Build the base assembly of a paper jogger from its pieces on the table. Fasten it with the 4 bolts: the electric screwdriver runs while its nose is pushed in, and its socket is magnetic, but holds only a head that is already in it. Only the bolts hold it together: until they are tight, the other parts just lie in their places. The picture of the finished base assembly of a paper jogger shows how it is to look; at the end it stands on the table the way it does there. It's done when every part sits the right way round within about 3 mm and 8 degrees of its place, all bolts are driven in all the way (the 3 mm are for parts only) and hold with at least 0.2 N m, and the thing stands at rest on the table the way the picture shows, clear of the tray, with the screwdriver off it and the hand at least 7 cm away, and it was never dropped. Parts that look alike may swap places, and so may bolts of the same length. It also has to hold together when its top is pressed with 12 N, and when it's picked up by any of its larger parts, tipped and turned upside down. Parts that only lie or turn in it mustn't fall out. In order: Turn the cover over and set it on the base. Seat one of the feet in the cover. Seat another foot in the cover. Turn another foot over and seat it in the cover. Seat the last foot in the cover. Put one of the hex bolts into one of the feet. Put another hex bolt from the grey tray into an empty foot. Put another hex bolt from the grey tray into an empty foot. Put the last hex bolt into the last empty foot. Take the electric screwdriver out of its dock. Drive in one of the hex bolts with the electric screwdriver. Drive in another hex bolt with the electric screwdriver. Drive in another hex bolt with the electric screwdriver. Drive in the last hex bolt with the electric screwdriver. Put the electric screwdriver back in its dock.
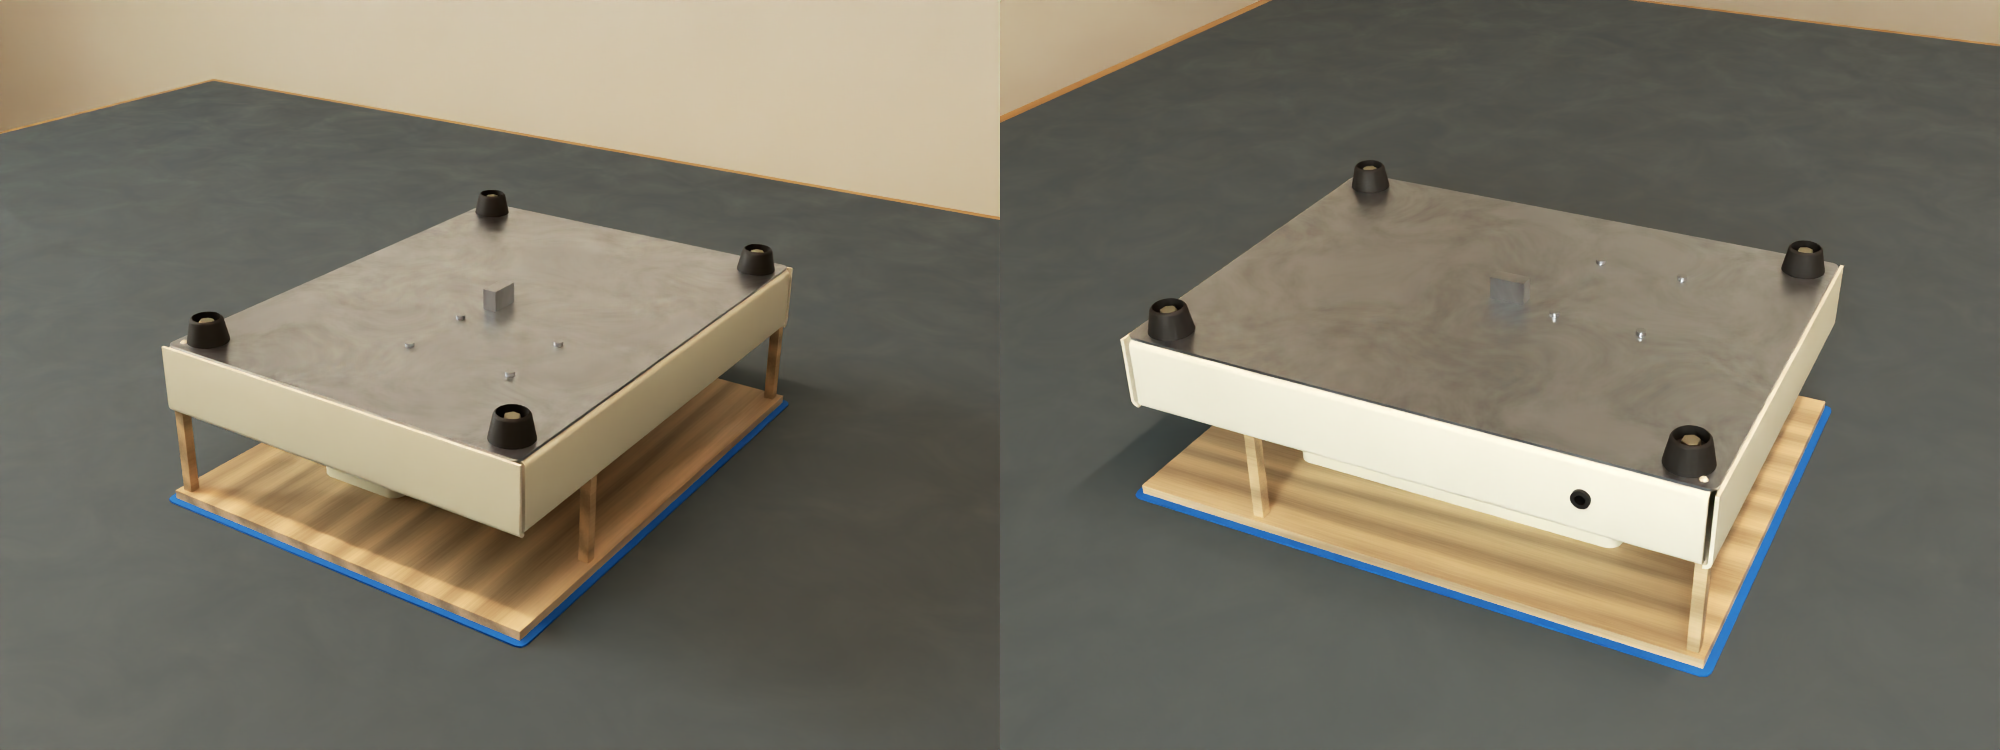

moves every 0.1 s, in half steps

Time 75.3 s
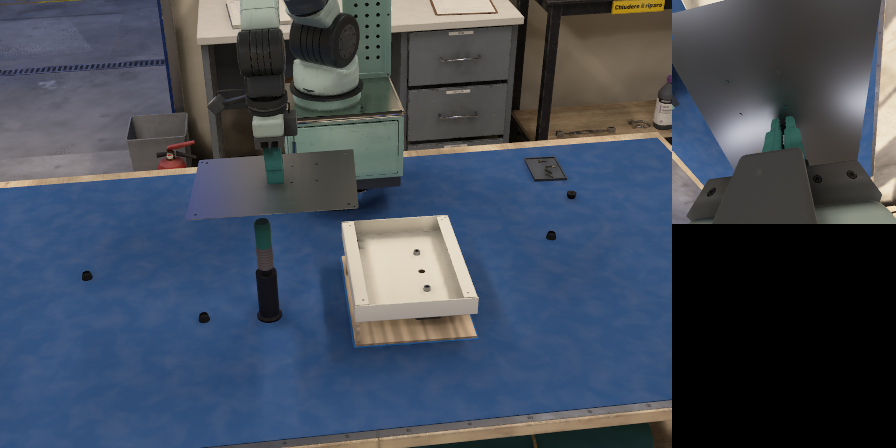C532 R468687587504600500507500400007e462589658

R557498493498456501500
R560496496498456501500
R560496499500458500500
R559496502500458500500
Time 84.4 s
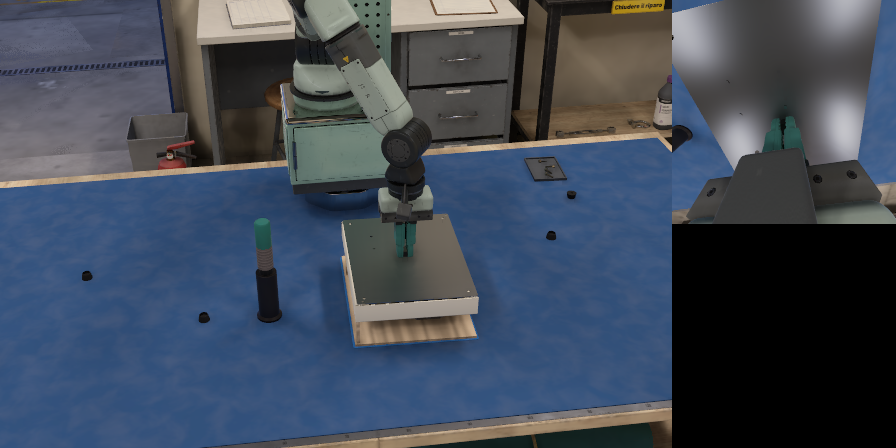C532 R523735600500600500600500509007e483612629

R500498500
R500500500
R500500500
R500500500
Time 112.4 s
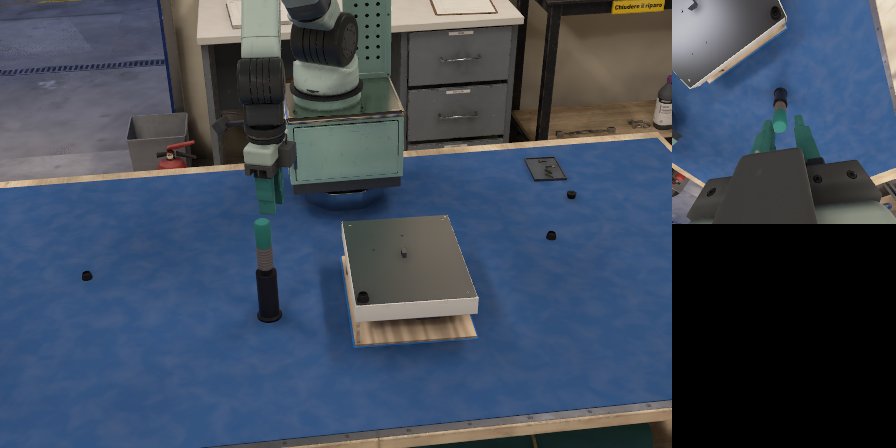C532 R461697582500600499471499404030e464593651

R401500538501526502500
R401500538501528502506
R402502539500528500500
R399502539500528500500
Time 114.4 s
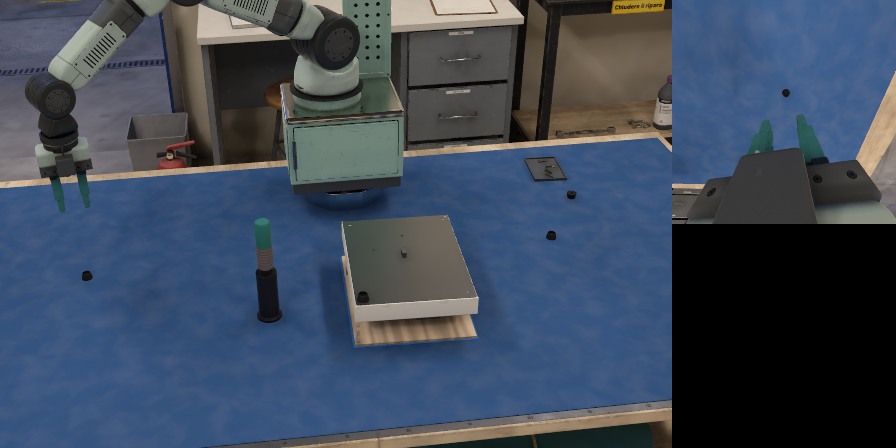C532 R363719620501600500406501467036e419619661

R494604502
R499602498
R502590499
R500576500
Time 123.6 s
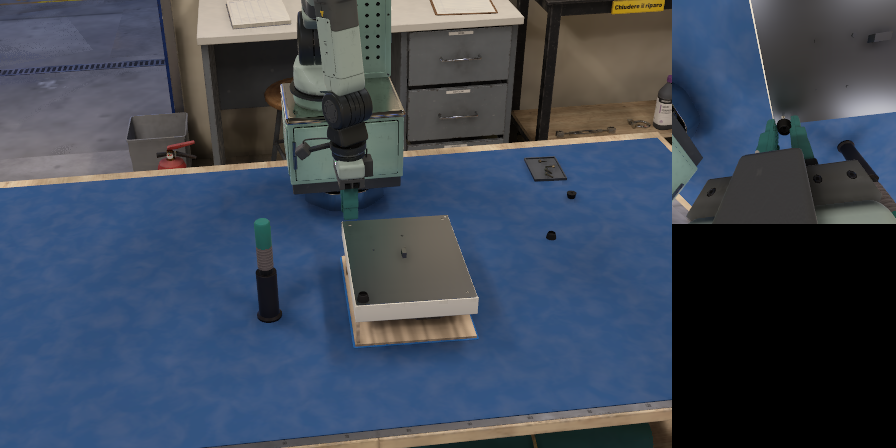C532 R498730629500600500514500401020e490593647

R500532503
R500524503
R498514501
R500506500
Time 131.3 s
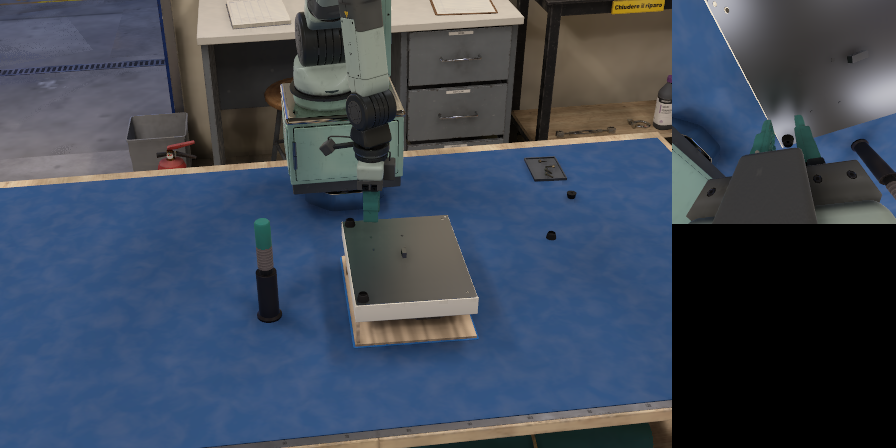C532 R511730628499600500484500401030e502593648

R599504502502560509500
R600506506505558512500
R601506513508558512500
R599504520510556512500e571526515
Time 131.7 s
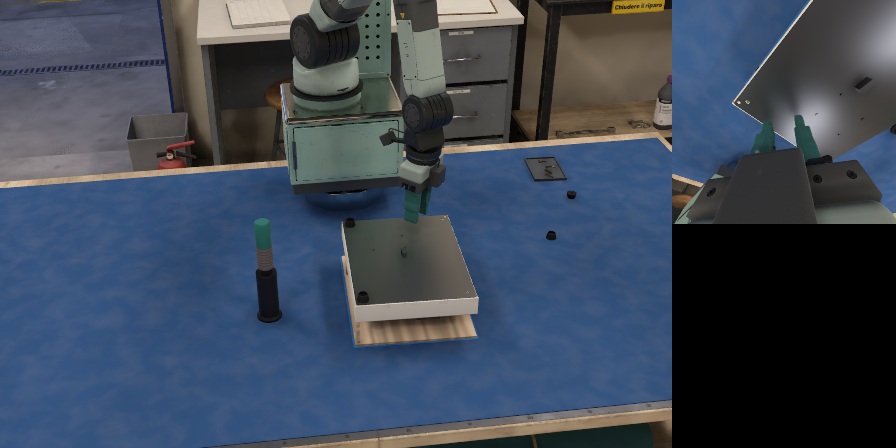C532 R533731629492600506442500418030e523598653

R602504526512554514500
R598504531513552512506
R598502534515552511500
R598502540519550510500
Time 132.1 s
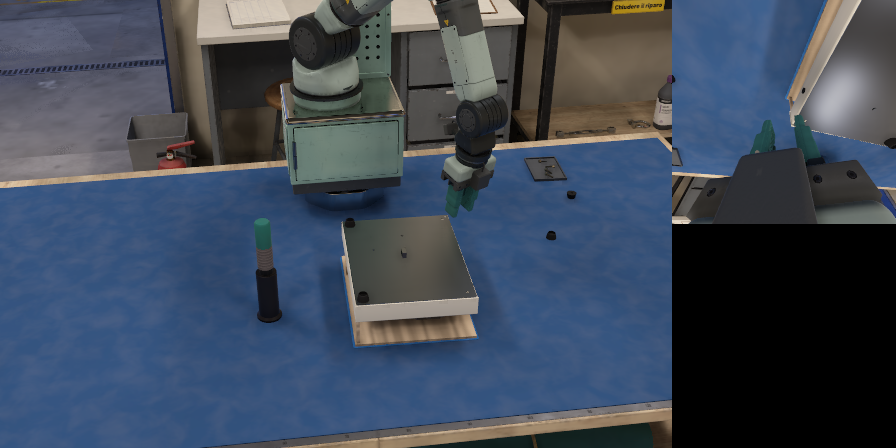C532 R556732636488597521414500448030e537605656

R596502547522548510500
R597500551523548509500
R594500554525546505500
R593500559525546502500
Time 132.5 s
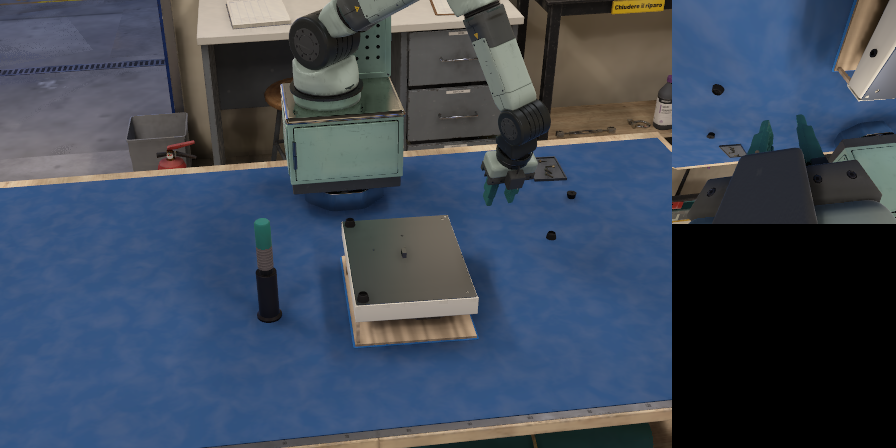C532 R577732647493591541402500482036e545614656

R593502562527546501500
R590500565528544499500
R590498568531542497500
R587498570529542494500
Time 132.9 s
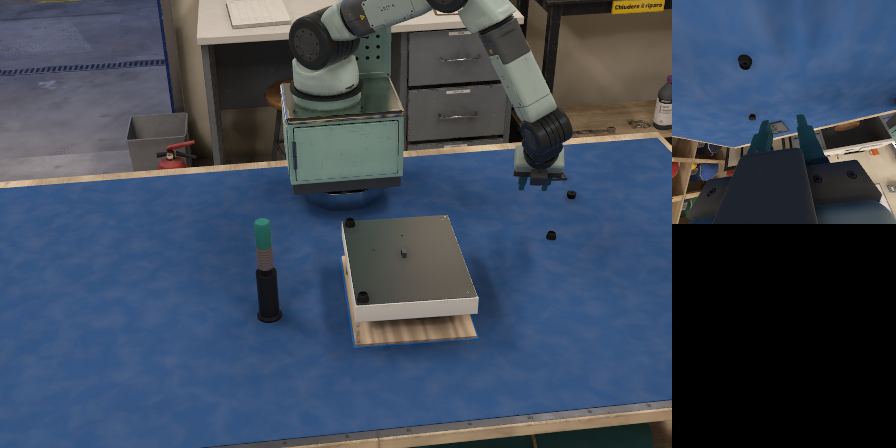C532 R597732661509580560401500515036e549621654

R581500573528542492500
R579502580529542488500
R572508581529540485500
R564524571525536486500
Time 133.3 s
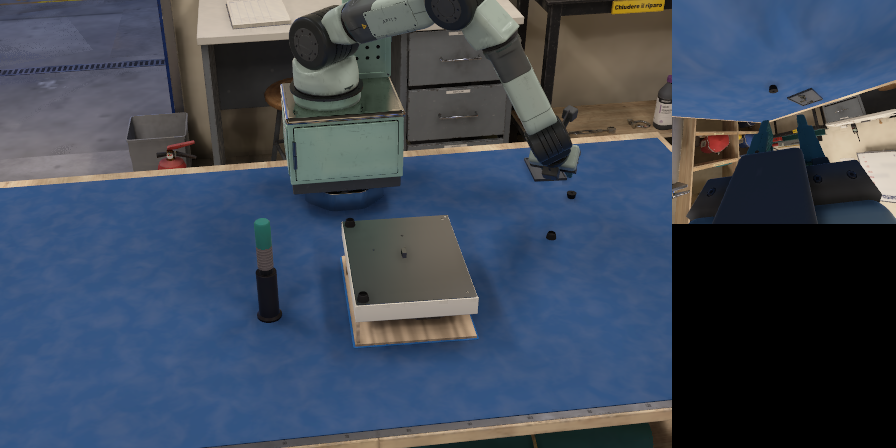C532 R615732678534563569410500544036e550628650

R554546559521530487500e511568472
R537560542515522490500
R518564521
R507552505500504497500
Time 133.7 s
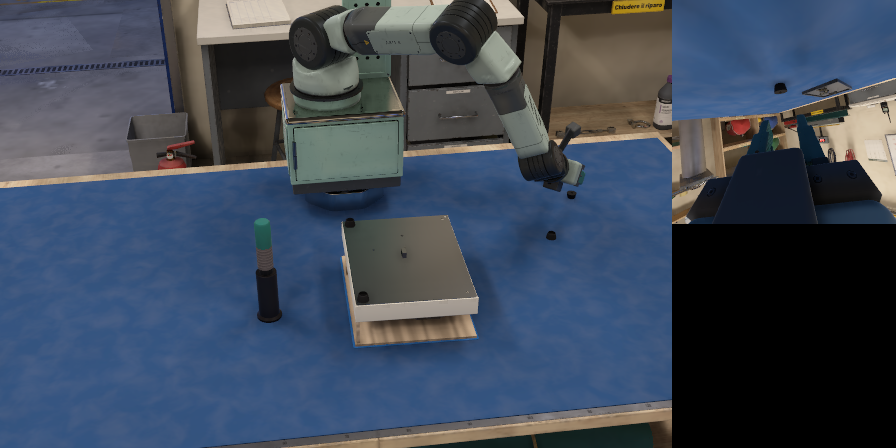C532 R623744688549553569418499558036e553643645

R501536502
R500518500
R500508500
hold
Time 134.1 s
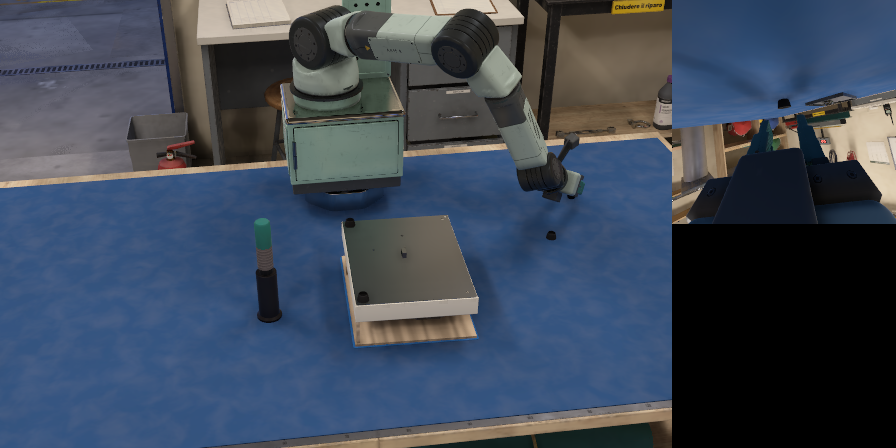C532 R624749688550553569419500559036e553648644

hold
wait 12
R500502503
R502510506
R506518513500500500496
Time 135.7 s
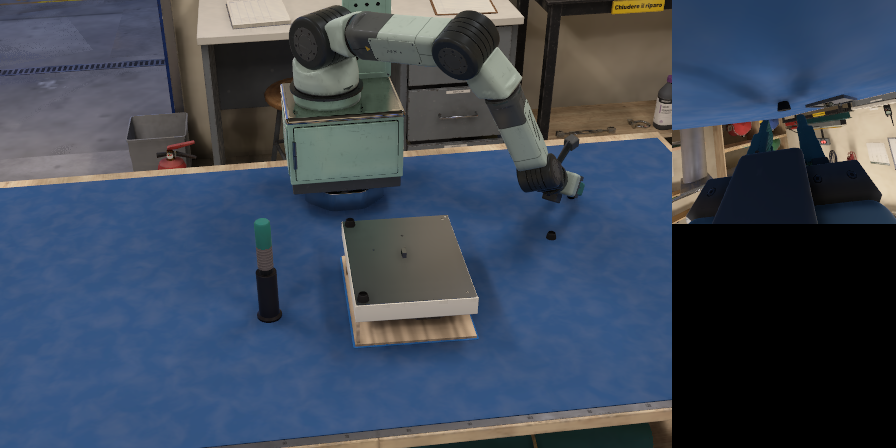C532 R624750689550553569419500559036e554648645

R510524521500502500500
R508526522
R507520515
R505512509500500500497
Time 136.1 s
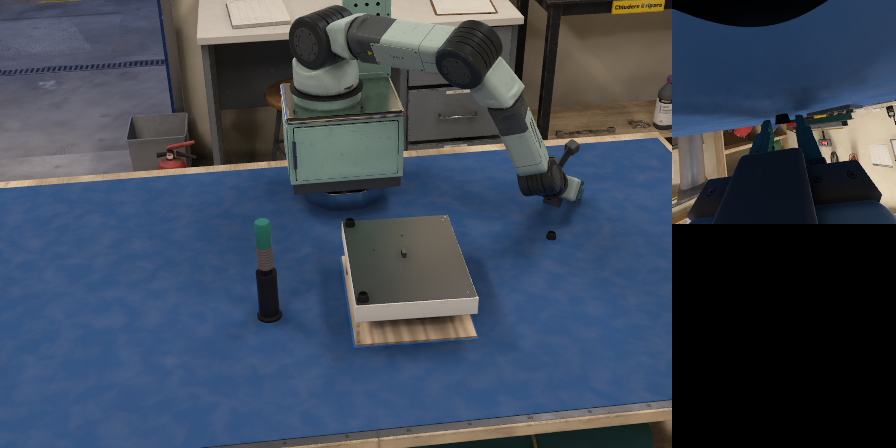C532 R626755693550553568419500559029e556653646

hold
R501502502500500500496
hold
R500500500500500500496
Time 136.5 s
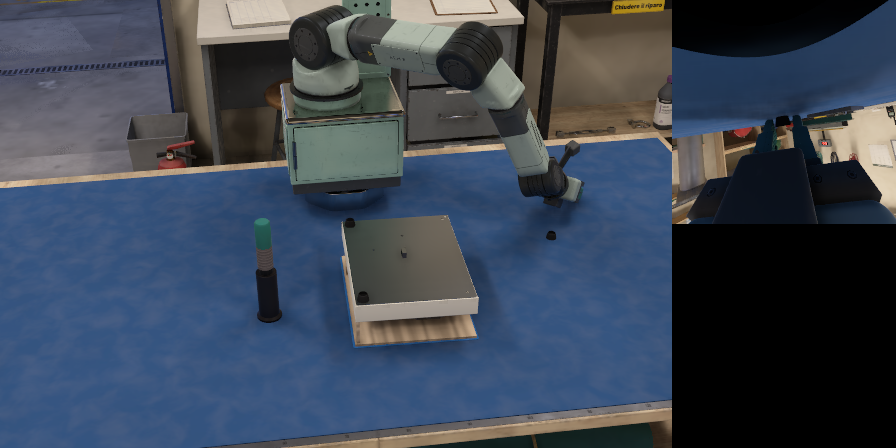C532 R626756693550553568419500559021e556654646

hold
R500500500500500500496
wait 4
R500500500500500500506
hold
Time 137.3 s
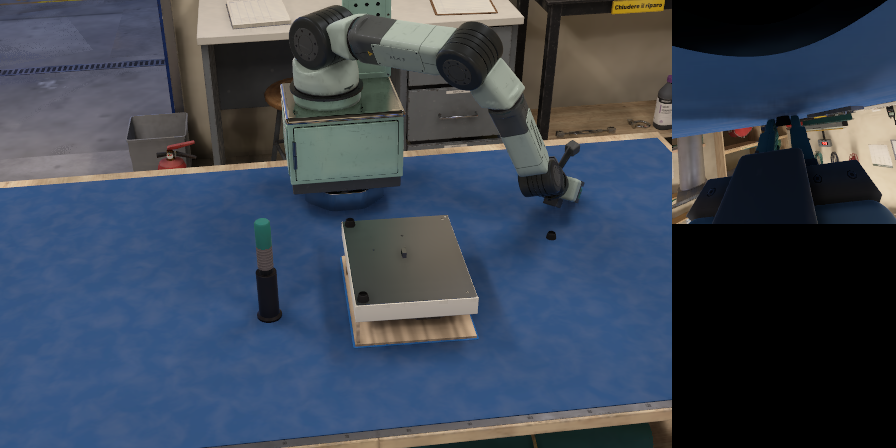C532 R626756693550553568419500559020e556654646

Re481514474
hold
R500498497
R500490500495500504500
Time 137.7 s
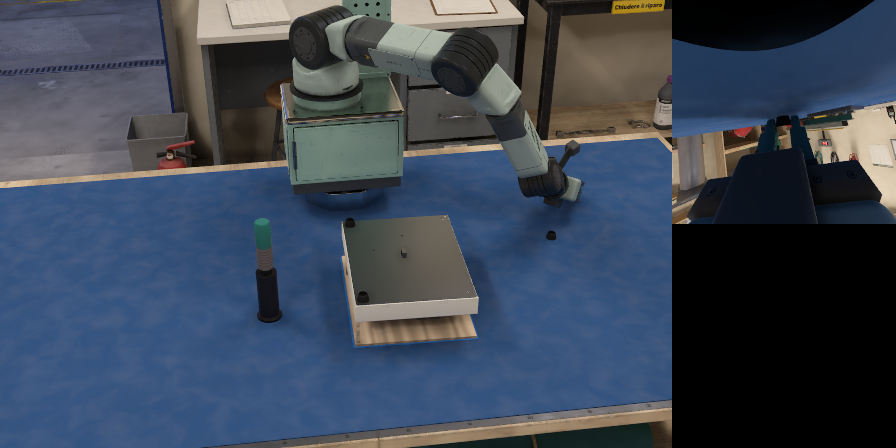C532 R626755693550553568419500559020e553656643

R499484498490500506500
R501478492484500512500
R498480483477500517500
R498488473473500521500
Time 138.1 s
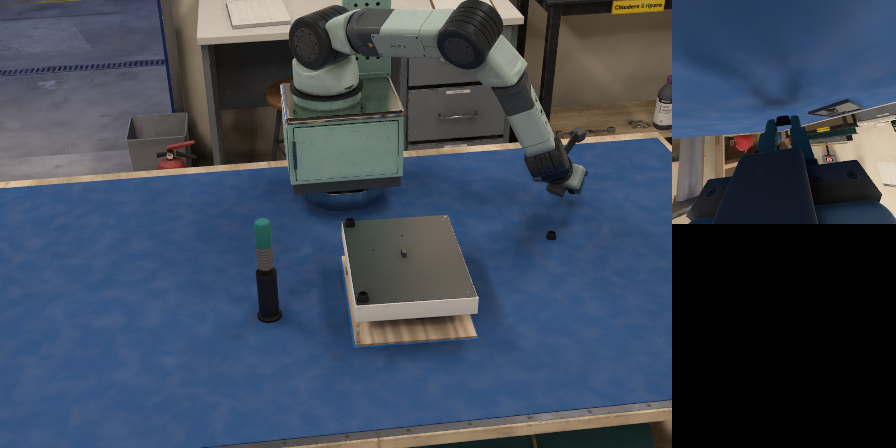C532 R626751690544567560420500559020e556645649

R497498466470500520500
R497502463469500522500
R496502461469500522500
R496500461469500522500
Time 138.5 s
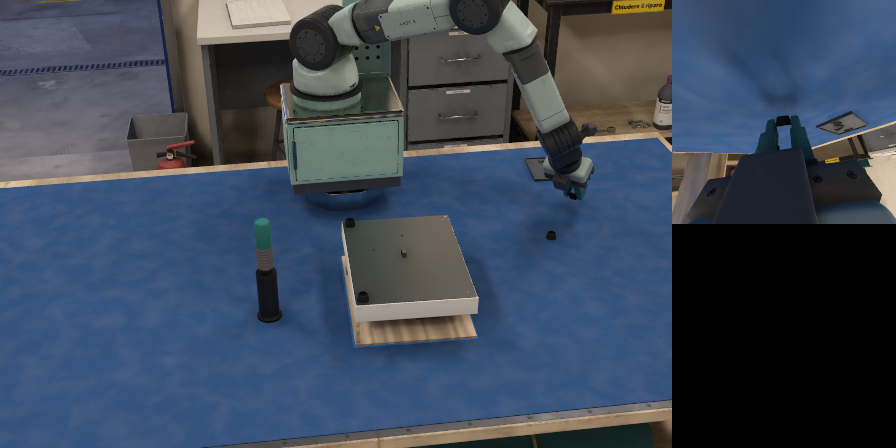C532 R625751682532585542420500559020e562634664

R496500459469500522500
R496502461470500523500
R496502461468500525500
R496504461469500522500
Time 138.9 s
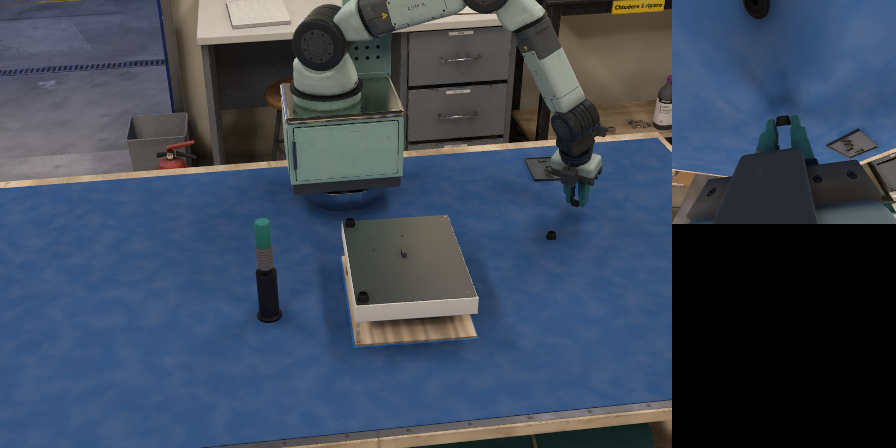C532 R624751674516596522419500559020e569631682

R494504460469498522500
R494506460469500522500
R496506461469500522500
R496504461469500522500
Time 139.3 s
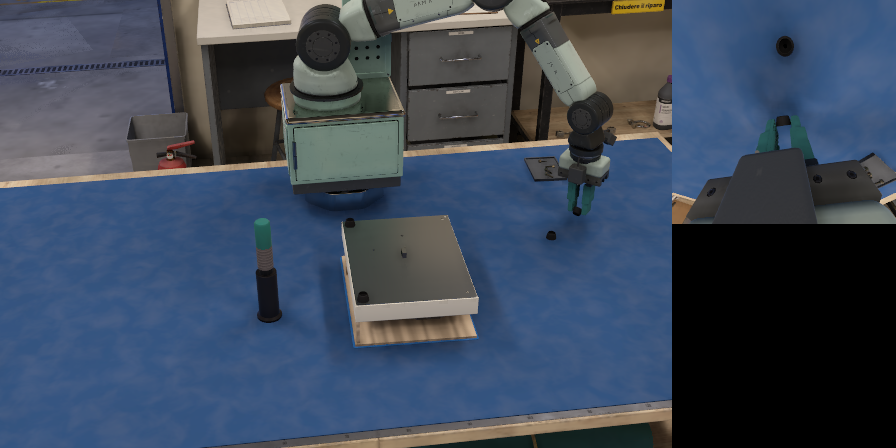C532 R623752665500600499419501559020e574636697

R496504464469500522500
R495508467470500520500
R496512471474500519500
R497516481479500515500
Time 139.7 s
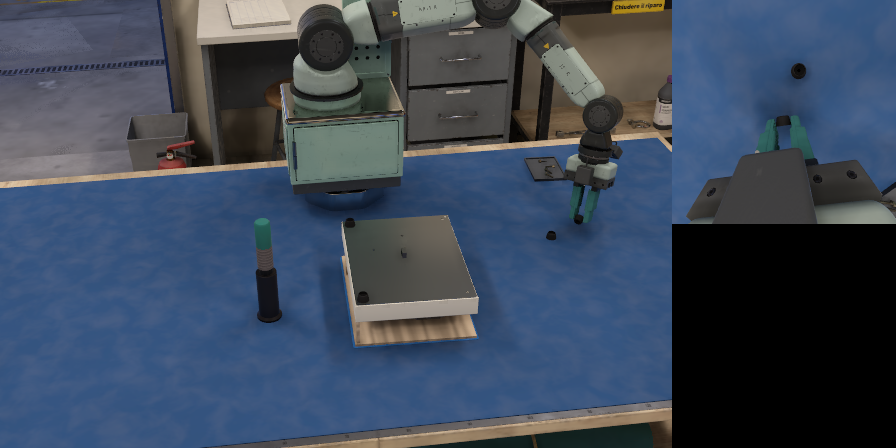C532 R622754658485597479419500559020e577647707

R498520491485498510500
R500520497490498506500
R502514499493500504500
R500506500
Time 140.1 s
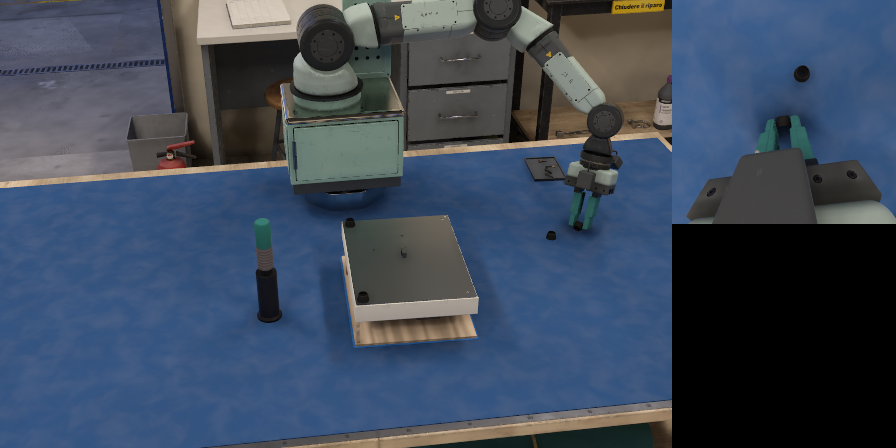C532 R622758658481594472419501558020e578655710

R498502501500500500514
R498502501501500502504
hold
R500500500503500497496
